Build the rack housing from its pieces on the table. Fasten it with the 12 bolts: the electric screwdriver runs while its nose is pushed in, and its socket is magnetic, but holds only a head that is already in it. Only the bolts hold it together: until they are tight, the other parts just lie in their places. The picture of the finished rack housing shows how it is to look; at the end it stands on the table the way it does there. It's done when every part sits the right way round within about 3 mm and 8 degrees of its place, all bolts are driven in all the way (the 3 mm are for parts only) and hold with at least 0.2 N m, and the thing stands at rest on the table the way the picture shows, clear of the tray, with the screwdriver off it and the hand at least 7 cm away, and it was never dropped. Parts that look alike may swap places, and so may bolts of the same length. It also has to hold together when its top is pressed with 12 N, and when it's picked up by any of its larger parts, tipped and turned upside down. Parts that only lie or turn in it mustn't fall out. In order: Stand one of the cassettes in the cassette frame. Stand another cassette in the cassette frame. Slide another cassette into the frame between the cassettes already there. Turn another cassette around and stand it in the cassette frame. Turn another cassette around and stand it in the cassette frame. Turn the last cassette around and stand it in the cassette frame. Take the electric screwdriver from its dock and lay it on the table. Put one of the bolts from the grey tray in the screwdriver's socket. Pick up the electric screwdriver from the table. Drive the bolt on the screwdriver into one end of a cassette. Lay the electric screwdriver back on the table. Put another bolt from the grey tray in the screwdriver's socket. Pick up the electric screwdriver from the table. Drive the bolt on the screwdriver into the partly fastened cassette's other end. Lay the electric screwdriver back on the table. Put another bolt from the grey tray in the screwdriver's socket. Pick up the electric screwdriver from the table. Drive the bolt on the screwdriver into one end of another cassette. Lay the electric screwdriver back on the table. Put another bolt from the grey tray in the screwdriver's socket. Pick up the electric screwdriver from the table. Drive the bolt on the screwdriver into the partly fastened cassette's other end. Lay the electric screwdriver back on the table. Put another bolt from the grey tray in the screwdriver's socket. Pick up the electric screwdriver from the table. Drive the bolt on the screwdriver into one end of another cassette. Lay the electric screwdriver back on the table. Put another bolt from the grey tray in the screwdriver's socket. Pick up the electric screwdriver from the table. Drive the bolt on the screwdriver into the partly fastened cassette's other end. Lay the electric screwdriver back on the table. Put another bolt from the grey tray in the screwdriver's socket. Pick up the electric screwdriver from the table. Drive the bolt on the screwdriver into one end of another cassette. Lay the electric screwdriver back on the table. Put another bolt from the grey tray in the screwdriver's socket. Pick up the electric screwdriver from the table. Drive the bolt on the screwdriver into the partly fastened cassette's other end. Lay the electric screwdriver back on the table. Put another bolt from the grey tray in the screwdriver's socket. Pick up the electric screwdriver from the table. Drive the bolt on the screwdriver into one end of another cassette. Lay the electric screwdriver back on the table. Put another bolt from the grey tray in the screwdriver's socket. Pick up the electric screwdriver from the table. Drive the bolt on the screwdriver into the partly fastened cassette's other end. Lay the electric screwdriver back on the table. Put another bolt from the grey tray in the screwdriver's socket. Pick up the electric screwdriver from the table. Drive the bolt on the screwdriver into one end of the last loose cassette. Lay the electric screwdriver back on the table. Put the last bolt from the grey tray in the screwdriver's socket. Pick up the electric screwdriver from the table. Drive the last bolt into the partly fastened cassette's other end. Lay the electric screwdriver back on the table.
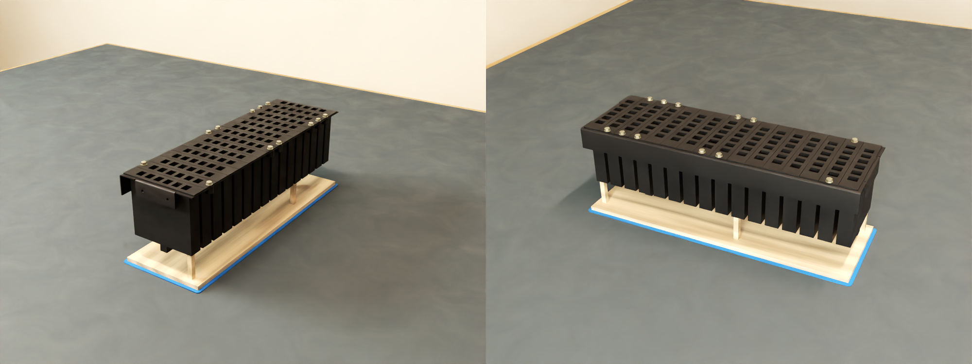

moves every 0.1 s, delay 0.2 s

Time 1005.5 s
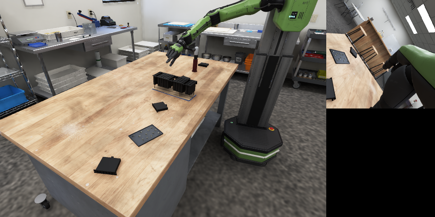C533 R510594527449580470477453415069t515490624i515604624m506543574r490540566e589538607

R511523537500497485500
R514521539501497485500
R515518542501498485500
R515515545501499484500
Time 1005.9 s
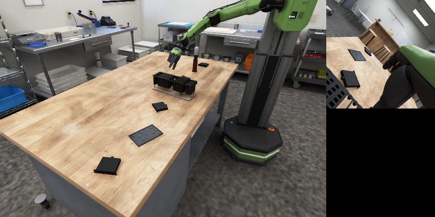C533 R515605542468588466473457414069t515490624i515604624m506543574r490540566e590538611

R516513546502499483500
R517510546503500483500
R517506546503501483500
R518503547504502483500
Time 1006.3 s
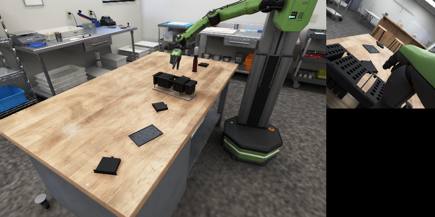C533 R522612561491594467466466413069t515490624i515604624m506543574r490540566e591538614

R518501549505503483500
R517497549506504484500
R514497546506505486500
R511497540506506487500
